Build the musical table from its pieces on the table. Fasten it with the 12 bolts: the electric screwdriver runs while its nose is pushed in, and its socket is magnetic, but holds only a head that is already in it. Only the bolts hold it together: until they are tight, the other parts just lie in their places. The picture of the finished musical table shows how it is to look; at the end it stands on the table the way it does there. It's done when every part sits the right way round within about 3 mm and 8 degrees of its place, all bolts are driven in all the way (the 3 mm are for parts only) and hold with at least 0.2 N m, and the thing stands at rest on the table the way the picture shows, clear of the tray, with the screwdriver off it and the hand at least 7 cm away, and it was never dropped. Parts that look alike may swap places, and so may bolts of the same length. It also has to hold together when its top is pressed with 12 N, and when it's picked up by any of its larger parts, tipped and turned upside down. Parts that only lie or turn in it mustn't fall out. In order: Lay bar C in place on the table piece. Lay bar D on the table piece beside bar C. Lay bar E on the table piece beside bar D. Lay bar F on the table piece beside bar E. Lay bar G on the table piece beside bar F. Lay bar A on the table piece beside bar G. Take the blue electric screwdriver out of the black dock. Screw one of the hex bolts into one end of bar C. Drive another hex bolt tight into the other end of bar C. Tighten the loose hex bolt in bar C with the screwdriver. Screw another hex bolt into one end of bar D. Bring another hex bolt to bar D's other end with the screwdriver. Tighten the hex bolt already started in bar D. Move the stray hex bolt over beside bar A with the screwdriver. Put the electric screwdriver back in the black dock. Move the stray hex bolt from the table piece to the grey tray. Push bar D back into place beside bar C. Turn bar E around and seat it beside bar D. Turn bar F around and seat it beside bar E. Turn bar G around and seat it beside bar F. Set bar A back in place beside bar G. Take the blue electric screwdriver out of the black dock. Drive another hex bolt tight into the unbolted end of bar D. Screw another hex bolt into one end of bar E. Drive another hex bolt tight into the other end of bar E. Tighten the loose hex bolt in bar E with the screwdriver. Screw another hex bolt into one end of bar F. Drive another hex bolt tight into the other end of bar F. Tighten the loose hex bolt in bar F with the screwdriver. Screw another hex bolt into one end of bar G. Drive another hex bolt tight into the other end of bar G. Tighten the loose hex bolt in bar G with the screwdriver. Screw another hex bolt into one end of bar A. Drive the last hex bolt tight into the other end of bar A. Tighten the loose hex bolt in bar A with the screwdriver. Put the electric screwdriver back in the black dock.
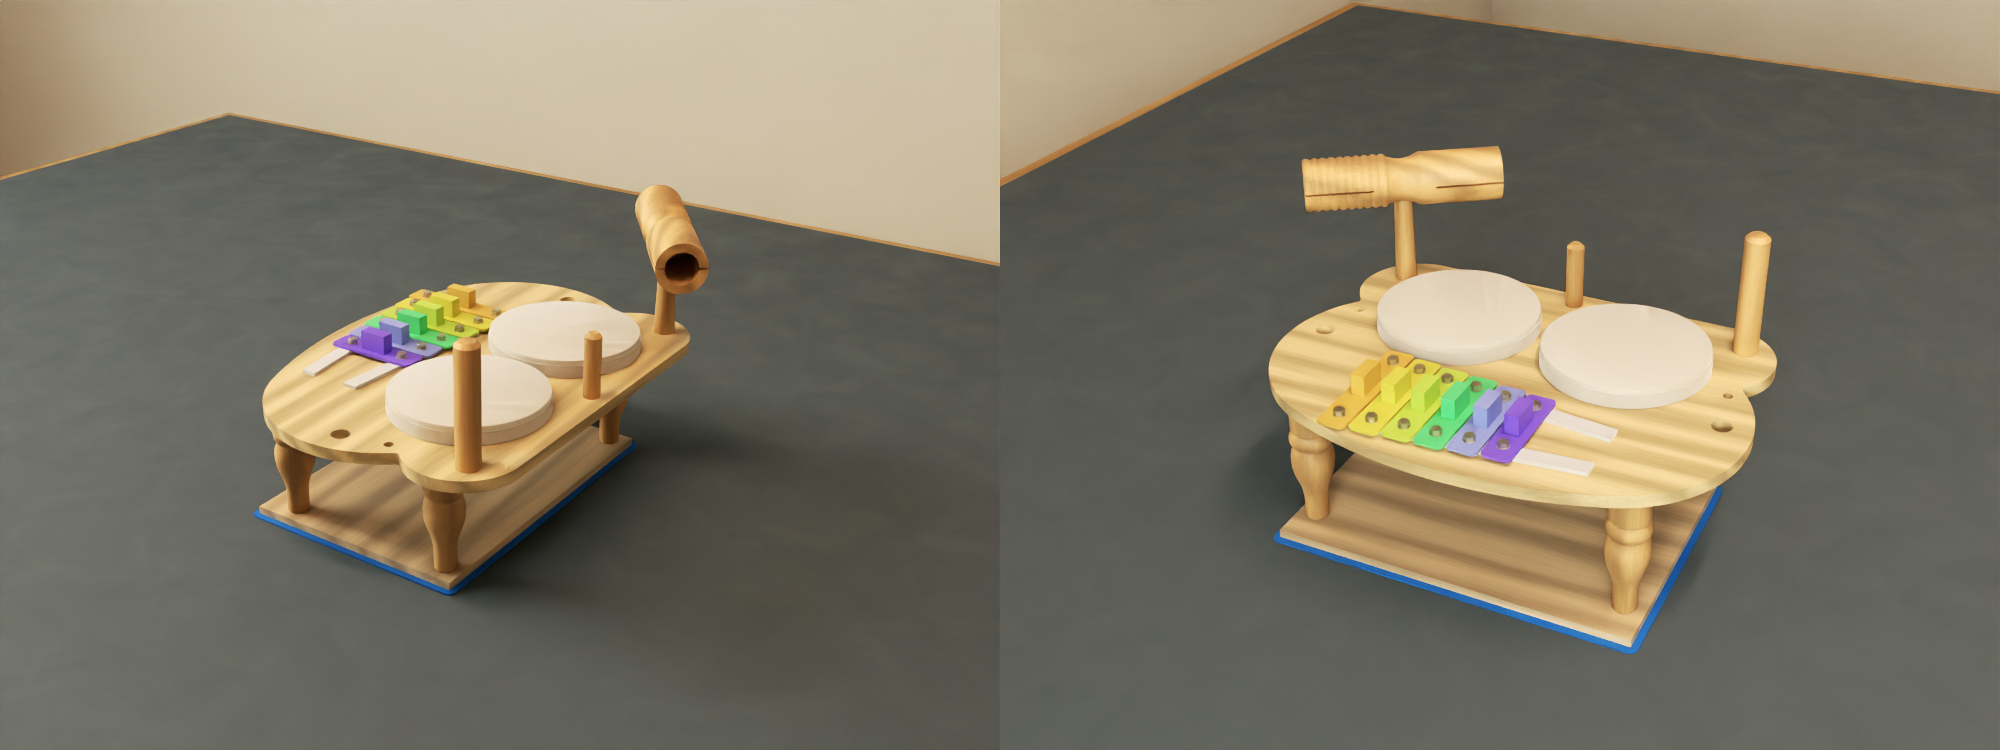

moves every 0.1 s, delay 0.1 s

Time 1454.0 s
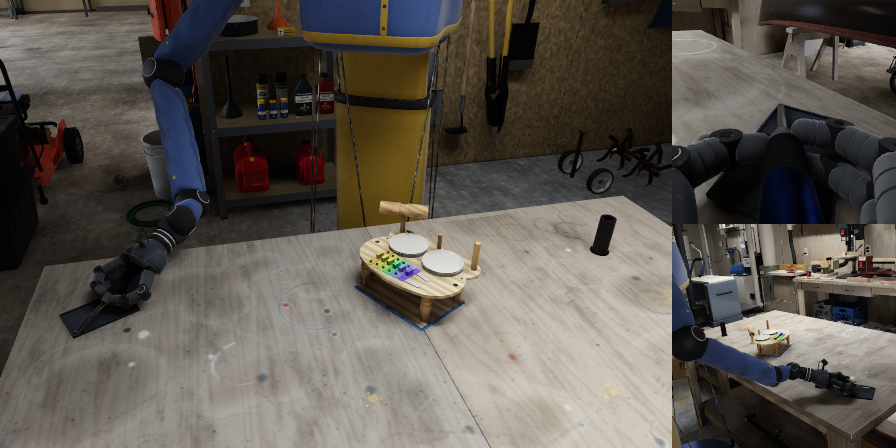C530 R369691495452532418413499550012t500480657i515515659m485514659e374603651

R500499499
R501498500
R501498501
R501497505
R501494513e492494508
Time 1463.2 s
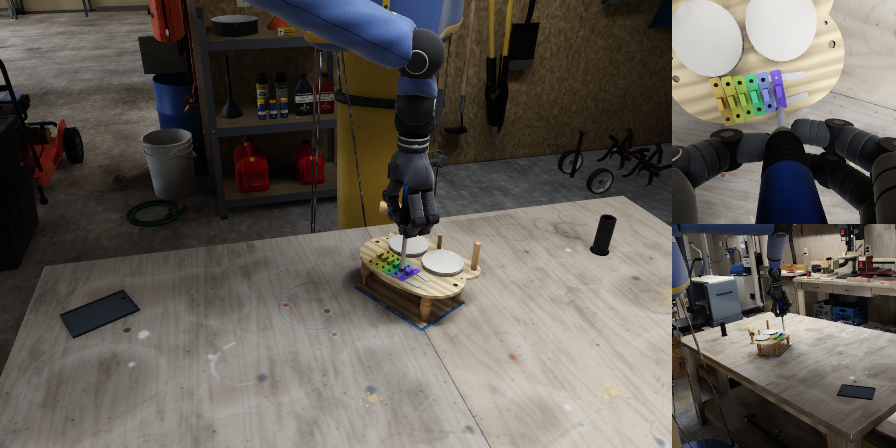C530 R535645496498600494544496410011t500480657i515514659m485514659e442517530

R503503501
R503502501
R502502501
R501503501
R501503501
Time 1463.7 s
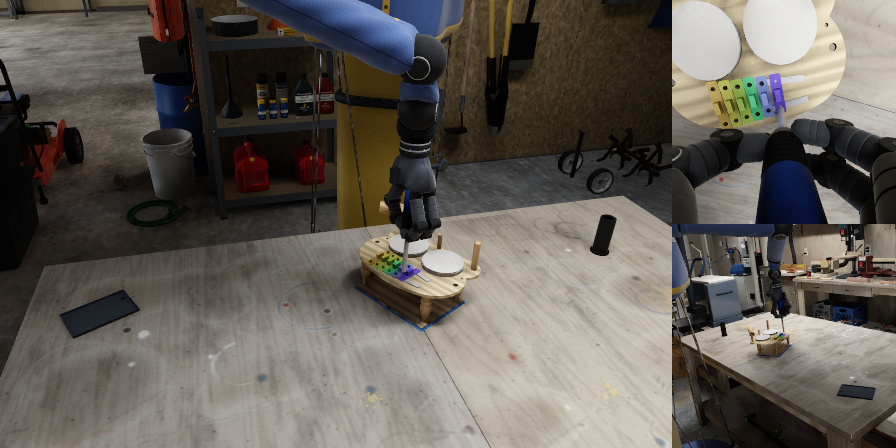C530 R536647496498600494544496410011t500480657i515514659m485514659e443519530

R501502501
hold
R502500501
R502501501
hold
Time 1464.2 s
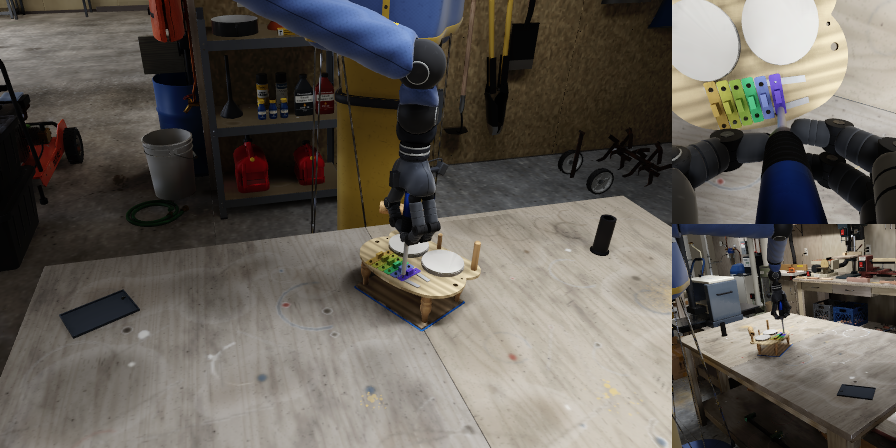C530 R536649496498600494544496410011t500480657i515514659m485514659e444520530

R501500501
R501500501m500488493
R501500501
R501500501
R501501500
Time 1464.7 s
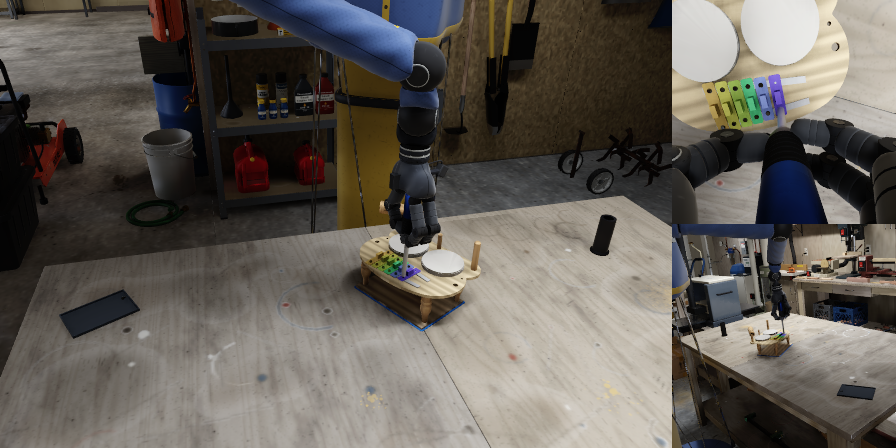C530 R536650496498600494544496410011t500480657i515514659m485514659e444521530

R501498501
R501497501m500488494
hold
hold
hold
hold
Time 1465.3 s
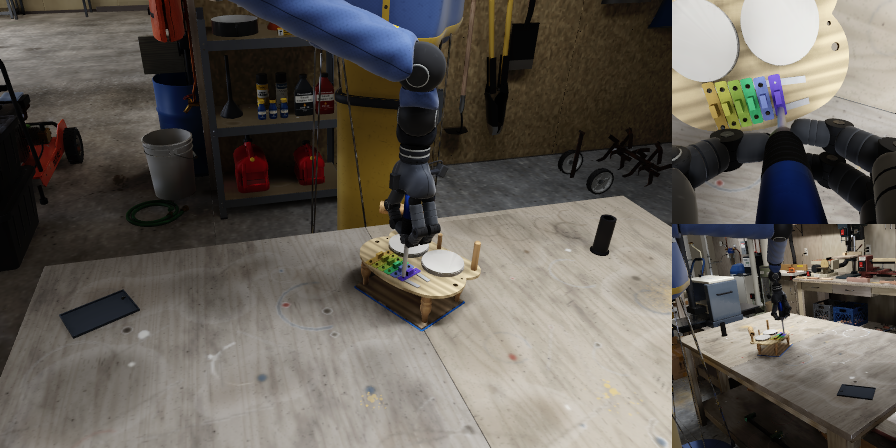C530 R536650496498600494544496410011t500480657i515514659m485514659e444521530

hold
hold
R501498501
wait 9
R501497501
R500496501
R500497501
hold
R501500501t500515491
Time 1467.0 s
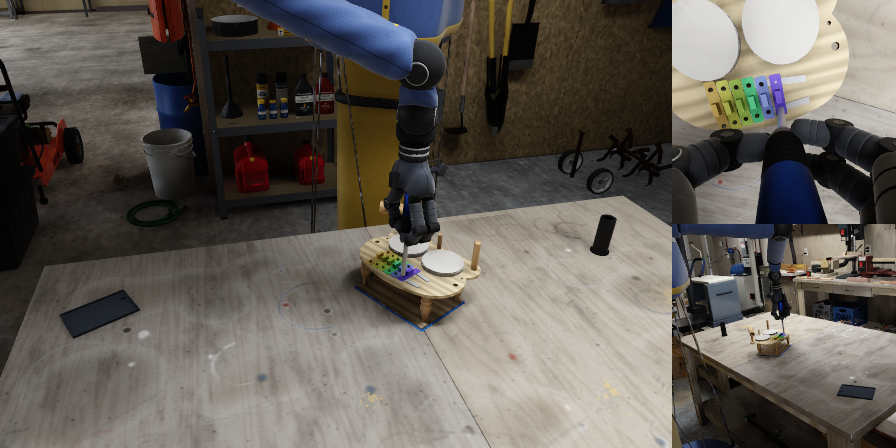C530 R536650496498600494544496410011t500480657i515514659m485514659e443520530

hold
R501501501
R501502501
R501502501
R502503501
